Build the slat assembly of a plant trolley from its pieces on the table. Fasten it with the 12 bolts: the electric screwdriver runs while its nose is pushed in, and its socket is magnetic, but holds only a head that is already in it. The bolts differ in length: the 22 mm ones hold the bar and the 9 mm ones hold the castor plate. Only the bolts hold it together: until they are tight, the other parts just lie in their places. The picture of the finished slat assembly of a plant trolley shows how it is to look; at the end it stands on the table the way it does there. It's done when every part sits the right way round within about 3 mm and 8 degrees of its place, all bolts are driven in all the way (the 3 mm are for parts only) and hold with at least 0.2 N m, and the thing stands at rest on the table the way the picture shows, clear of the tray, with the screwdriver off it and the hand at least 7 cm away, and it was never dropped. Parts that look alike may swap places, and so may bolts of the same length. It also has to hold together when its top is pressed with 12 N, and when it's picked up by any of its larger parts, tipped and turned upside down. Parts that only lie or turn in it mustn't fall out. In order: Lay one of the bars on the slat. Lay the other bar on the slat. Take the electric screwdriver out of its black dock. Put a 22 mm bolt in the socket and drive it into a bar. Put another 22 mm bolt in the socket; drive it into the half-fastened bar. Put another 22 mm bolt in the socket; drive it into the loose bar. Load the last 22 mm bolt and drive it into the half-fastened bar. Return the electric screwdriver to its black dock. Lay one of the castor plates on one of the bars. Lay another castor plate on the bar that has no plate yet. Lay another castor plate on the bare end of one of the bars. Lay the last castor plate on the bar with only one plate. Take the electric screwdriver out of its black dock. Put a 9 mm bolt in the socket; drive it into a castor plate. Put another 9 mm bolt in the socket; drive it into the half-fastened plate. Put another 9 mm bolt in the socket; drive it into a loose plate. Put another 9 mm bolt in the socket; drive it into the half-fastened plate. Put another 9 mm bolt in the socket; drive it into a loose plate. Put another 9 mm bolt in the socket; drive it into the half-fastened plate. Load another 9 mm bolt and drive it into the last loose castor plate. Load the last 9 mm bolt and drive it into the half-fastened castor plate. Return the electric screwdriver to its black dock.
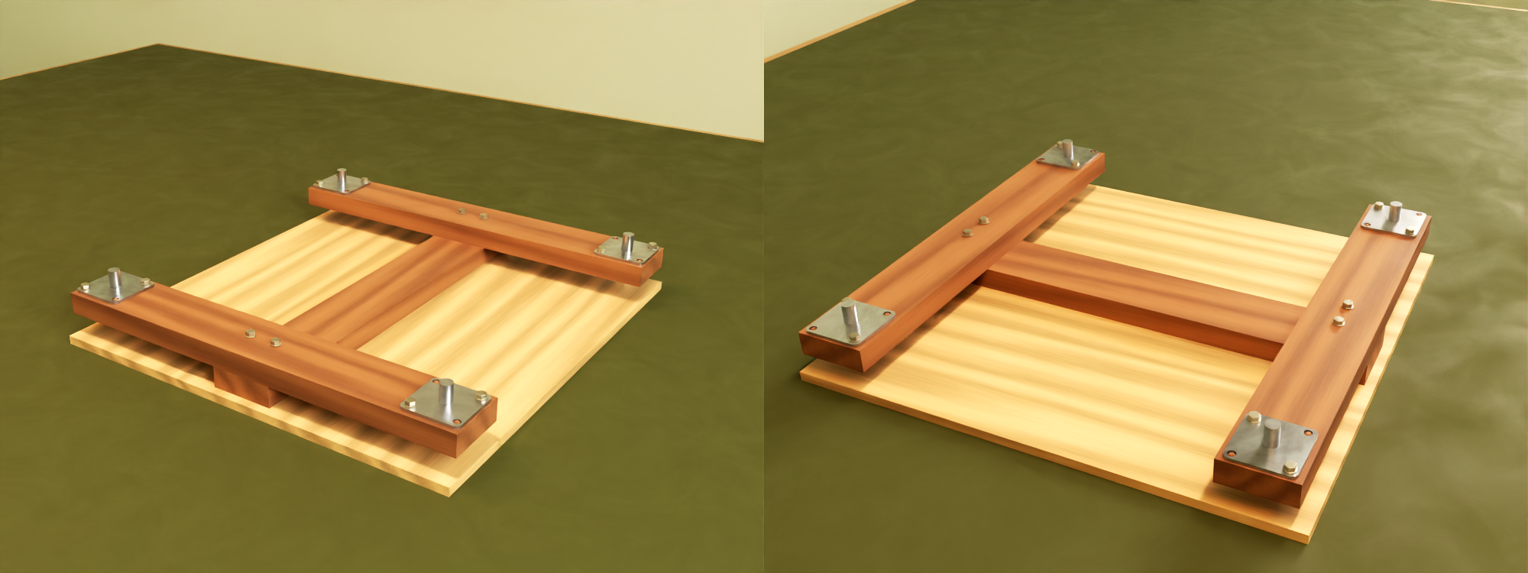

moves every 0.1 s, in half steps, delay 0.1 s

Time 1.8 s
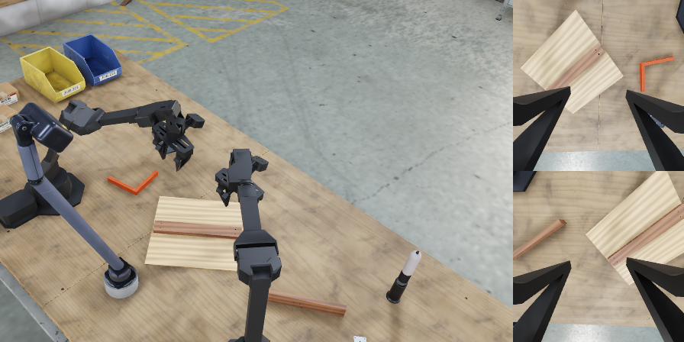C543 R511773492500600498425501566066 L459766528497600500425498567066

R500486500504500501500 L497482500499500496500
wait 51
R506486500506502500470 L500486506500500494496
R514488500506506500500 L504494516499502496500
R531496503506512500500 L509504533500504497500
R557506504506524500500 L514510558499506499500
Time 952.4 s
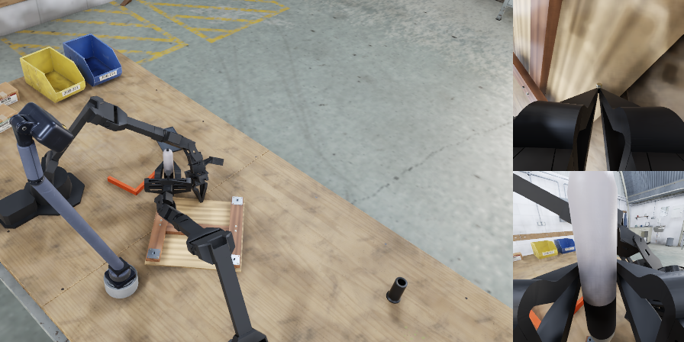C543 R453788555491497600599506510032 L483832552531581450456558568002

R501408501515500507500
R503392500517502509500
R504386499518502510500
R504378496521502510500
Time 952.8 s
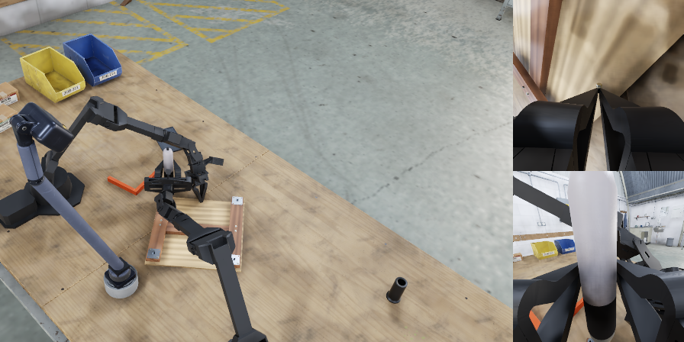C543 R453787555491497600599507509032 L483832552531581450456558568002

R503370494524500510500
R501362496527500510500
R501354496
R501346496528500512500
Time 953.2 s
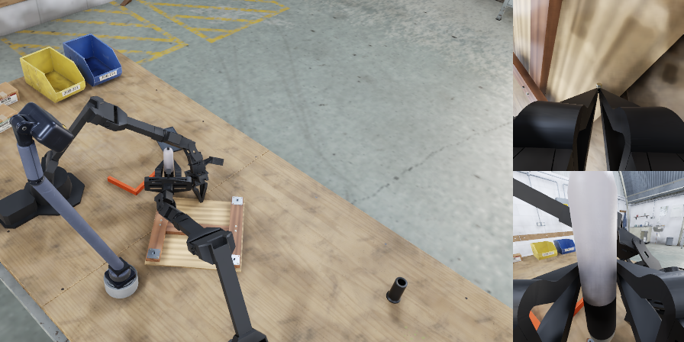C543 R453787555491497600599507509032 L483832552531581450456558568002

R506338494
R509350492521502510500
R509362489515502507500 L499504496
R503360486513500507500 L500500497501502499500
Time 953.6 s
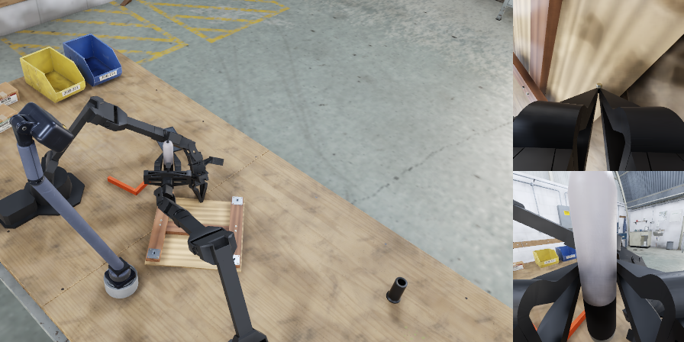C543 R453778555491492599599508509032 L483832552531581450456558568002

R500346483514502506500 L500486503501500499500
R502328479518506505500 L500468511501500496500
R509310472524512508500 L497450520501498496500
R516292462530520510500 L492430527502498493500
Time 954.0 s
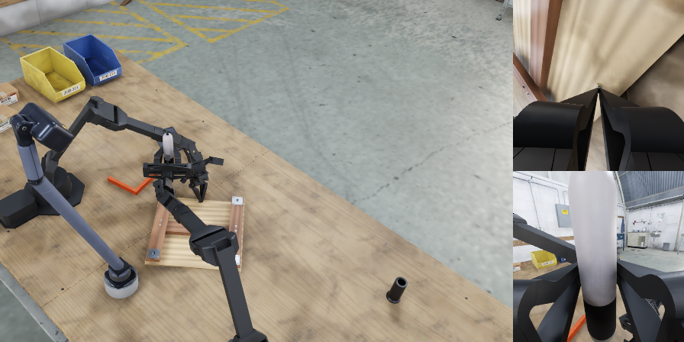C543 R454769555493493600600505507032 L483832552530581450456558568002

R528280451531528512500 L492410524497494491500
R539276440532534513500 L487402510487490493500
R551278429528540515500 L481400480475486497500
R562288415522542517500 L477400444458478502500
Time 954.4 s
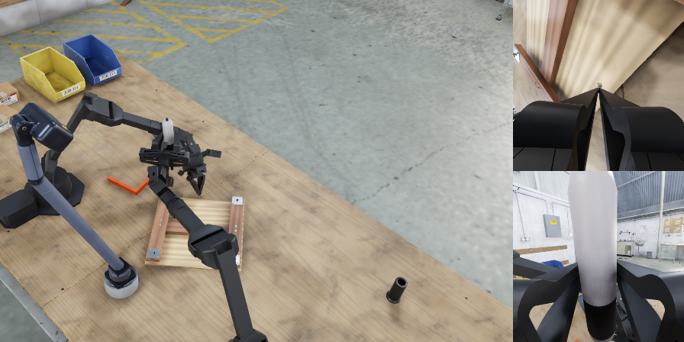C543 R456749551508484598600505493032 L480824554531580448454560565002

R568302404514544517500 L473394412440470507500
R571314392505544520500 L470388388426464513500
R569338390497542520500 L464378376413458517500
R561368391490534521500 L461368376405454522500
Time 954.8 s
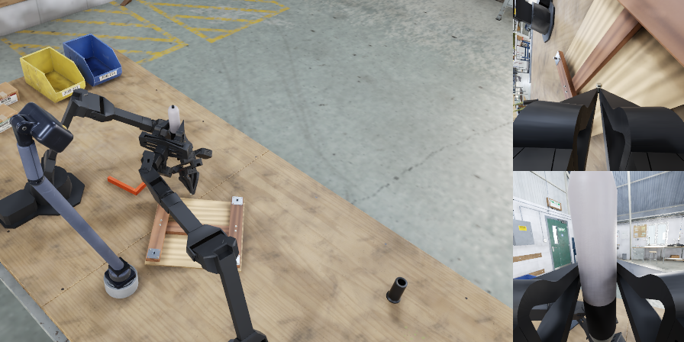C543 R466728538535486592594507465032 L474810539537559428437573527002

R551396403488526520500 L458362393396448528500
R540418423491516517500 L459358414391446530500
R531432443498510513500 L459362443386444532500
R525444459 L460368470383442535500
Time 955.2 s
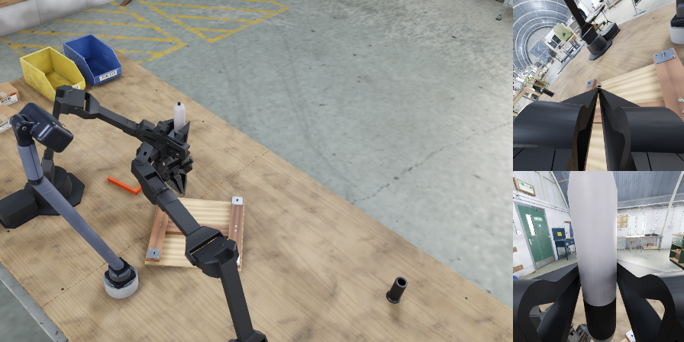C543 R470723528547498588588507453032 L468793524553521418425556466002

R522446468 L462382495388444533500
L466400513399448531500
R517446475511500506500 L478418518418458521500
L496430513439468512500
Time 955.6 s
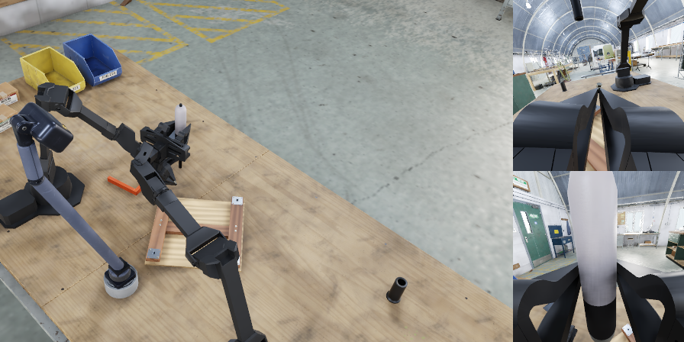C543 R470724528548499588588507452032 L463779524575491434435509425002

R515446478 L513444499460478505500
R516452482510500504500 L524460488477488502500
R514454483 L524464482
L520454486494498494500
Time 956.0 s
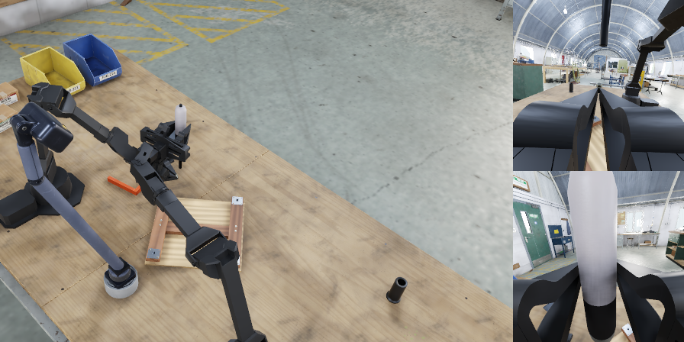C543 R470724528548499588588507452032 L465775524581486443442493419002

L514452492
L507456496
hold
L500460497499502490500
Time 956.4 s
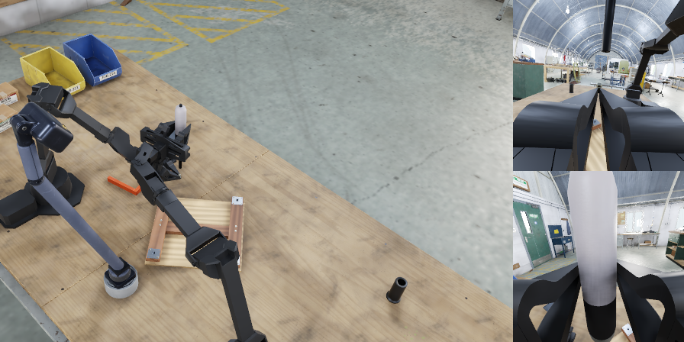C543 R470724528548499588588507452032 L467773523582486444443492418002

L499462496
hold
hold
hold
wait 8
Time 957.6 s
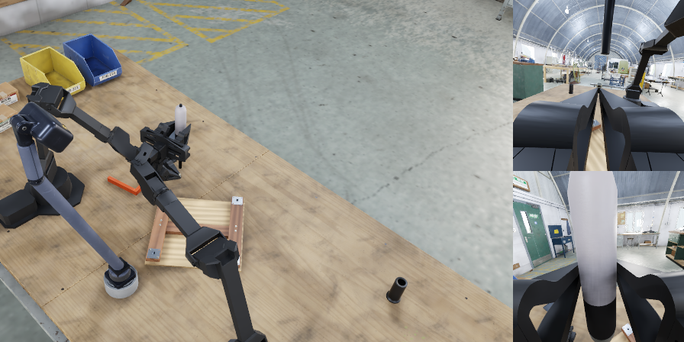C543 R470724528548499588588507452032 L467773523581485444442492419002

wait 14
R514452483 L499460496
R514450483 L497454494
L496440493500502492500
L495430491
L496428493
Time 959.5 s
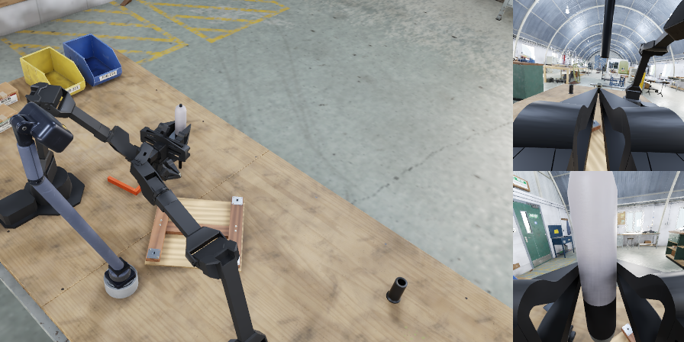C543 R470724528548499588588507452032 L467771522581486443442492419002

L497434494500502489500
R514452486 L499440496
R514454486508500503500 L497446494
R514458486 L497446494499502490500
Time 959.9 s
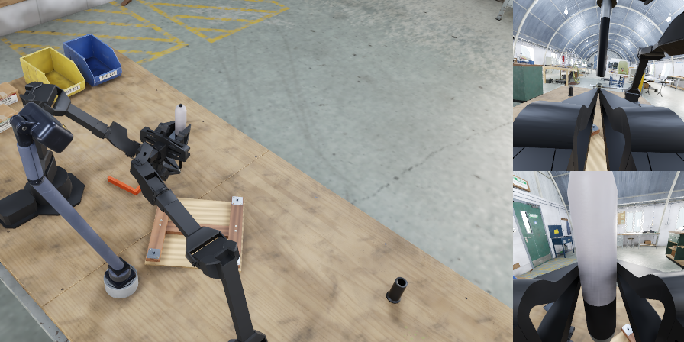C543 R470724527548499588588507452032 L467766522581485443442493419002

R513460488 L497448494497502489500
hold
L497456494
R513460488507500504500 L500464494497502491500
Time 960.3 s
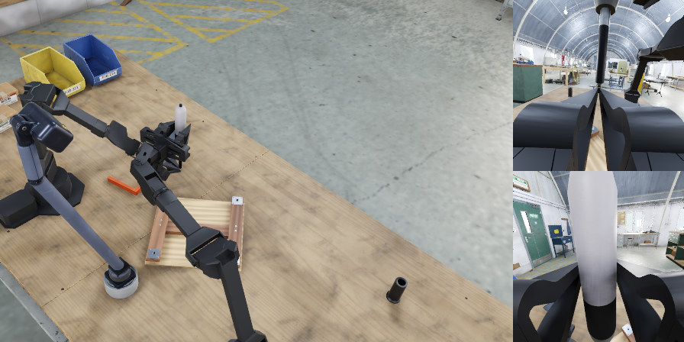C543 R470724528548499588588507452032 L467765522581485443441493419002

L504470493
hold
L506470494
L506470494500500492500
L506470494
L506470494
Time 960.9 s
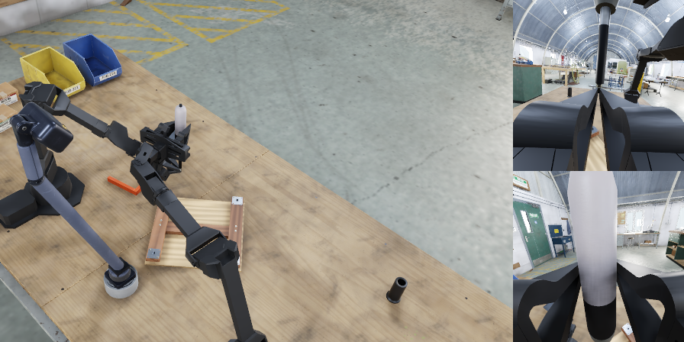C543 R470724528548499588588507453032 L467765521580485442441493419002

L506470494
L506472494497500491500
hold
hold
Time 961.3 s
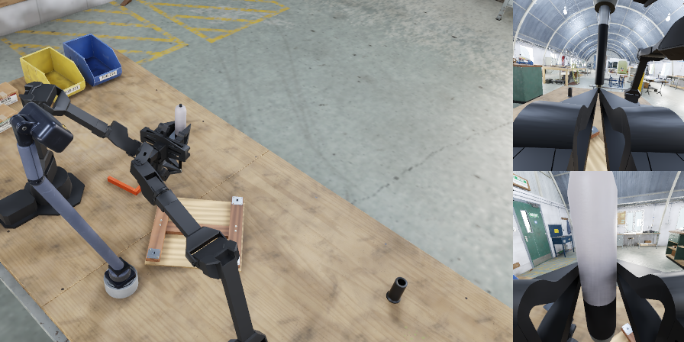C543 R470724528548499588588507452032 L468765521581485443442493419002

R512460486
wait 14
L499466499500500494500
R512462489508500503500 L497458503503500497500
L496454504508500503500
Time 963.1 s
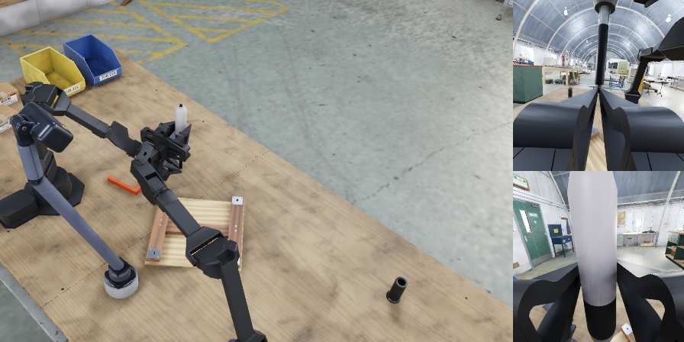C543 R471724528548500588588507452032 L468765521581486443442493419002

R512464489 L493452504515500507500
L494452506520500512500
R512466489506500503500 L496452504522500515500
R513464488 L496452504525500515500
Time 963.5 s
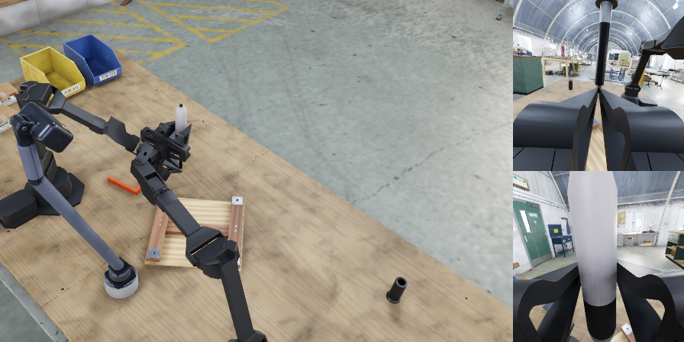C543 R471724528548499588588507452032 L467765521581499442442492419002

R519462485507500504500 L496452504527500513500
R517460486508496506500 L500454506522504509500
R517460486508490506500 L503460506518510505500
R513458488508484506500 L506460506511514497500
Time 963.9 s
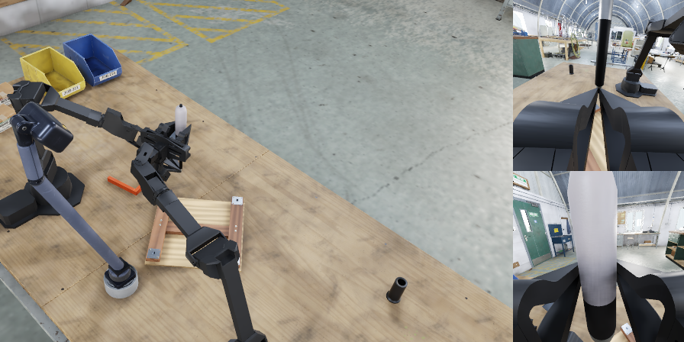C543 R470724528547500588588506453032 L467765521580517442442493419002

R512458489508480506500 L506462506506520494500
R510462490507478504500 L506468506502522493500
R510464490507476504500 L504468504500524492500
R509464489507476504500 L503468503500524492500
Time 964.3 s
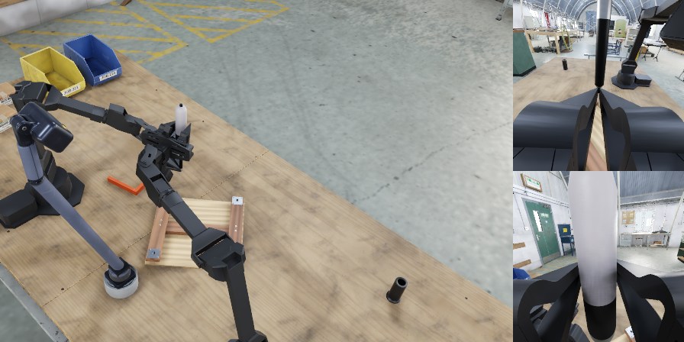C543 R470724528539499592592507462032 L467764522573522435434496425002

R510462487508476506500 L504468501499524493500
R510460487508476506500 L504468501499522493500
R510460487508476506500 L503468503499522493500
R509460486508474506500 L503468503499524493500
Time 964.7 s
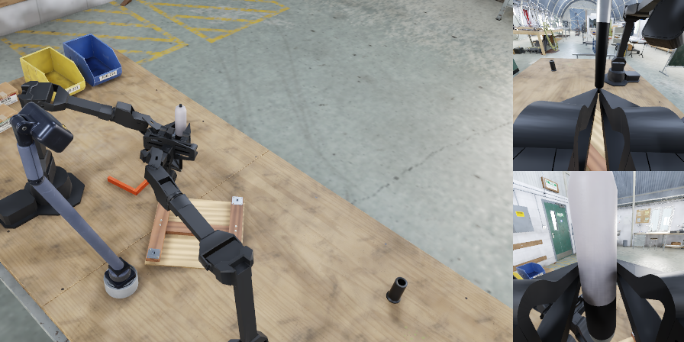C543 R469724528526499597596507474032 L467764521563522426425496434001

R509460486508476506500 L503470503497524491500
R509460486507476504500 L503470503497524491500
R509460486507476504500 L504470504499524490500
R509460486507476504500 L504470504500524492500
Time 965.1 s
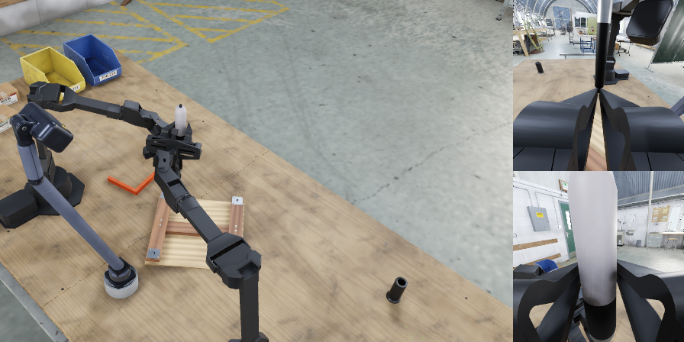C543 R468724529512499599599507488032 L467764521553522418417496445002

R507460485507476504500 L506470503500524492500
R507460485508480506500 L504470504500520492500
R509460483508484506500 L503470506499514493500
L503470506499508493500
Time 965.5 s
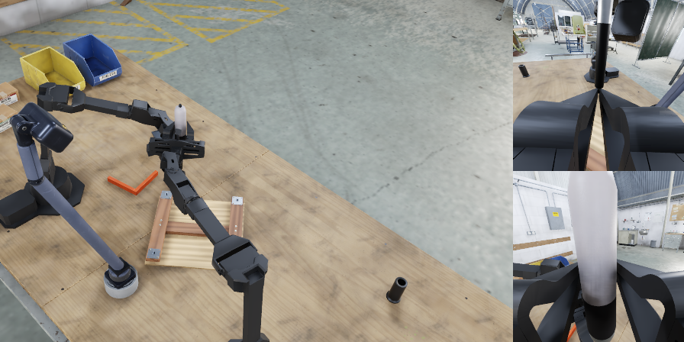C543 R467724529498499600600507502032 L467764521540522411409497458001

R510460485507494504500
hold
hold
hold
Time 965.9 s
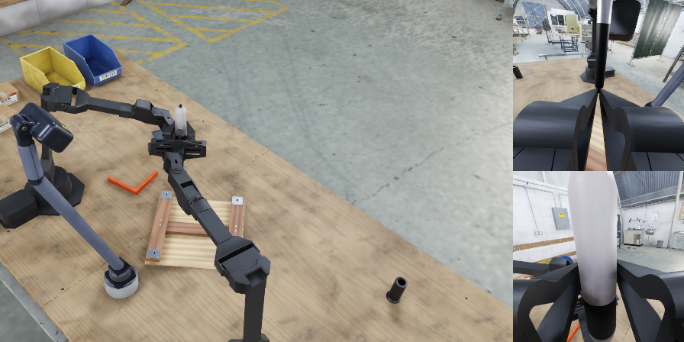C543 R467724529495499600600508505032 L467764521538522410408497461002

hold
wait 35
L503470506497500494514
L503470506497500494506
hold
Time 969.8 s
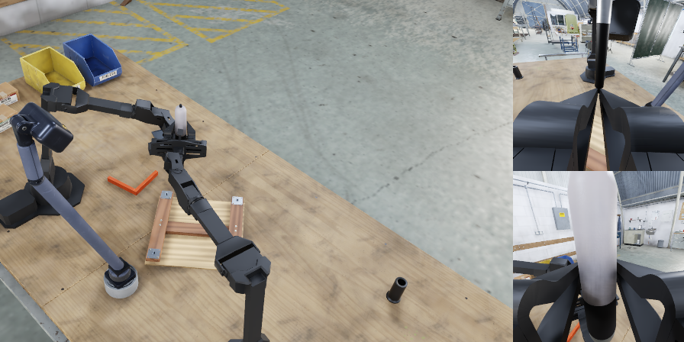C543 R467724529495499600600508505032 L467764521537522410408497461005

R509460486 L504478504499498493500
R507462487 L506480503
R507460487 L504486501499498496500
R509456486508500503500 L503494503
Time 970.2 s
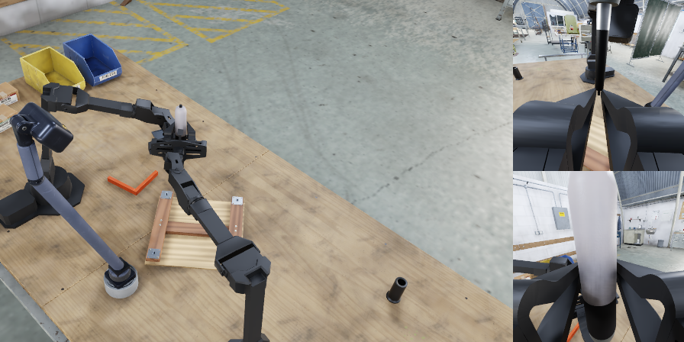C543 R467724529495499600600508505032 L467764521537522410408498461006

R507452485 L501500501499498499500
R509450483510500504500 L501506501
L500510500
L499510501
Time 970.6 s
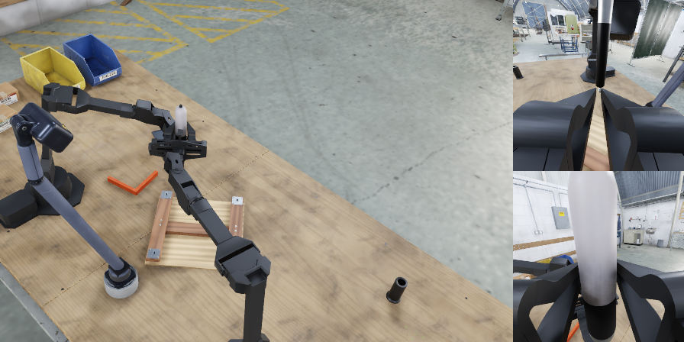C543 R467724529495499600600508505032 L467766521538522410408497461006

L499506501
L500500500
L501496501
hold
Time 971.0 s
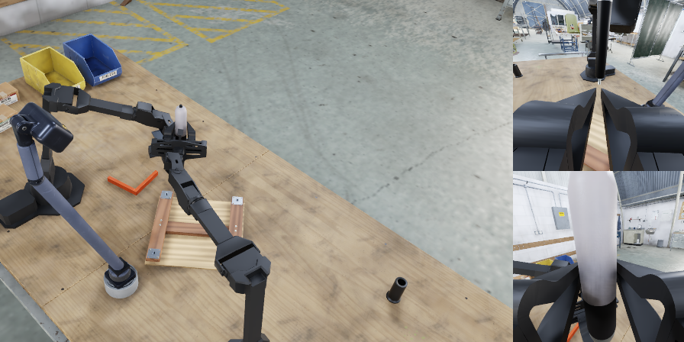C543 R467724529495499600600508505032 L467768521538522410408497461006

hold
hold
hold
hold
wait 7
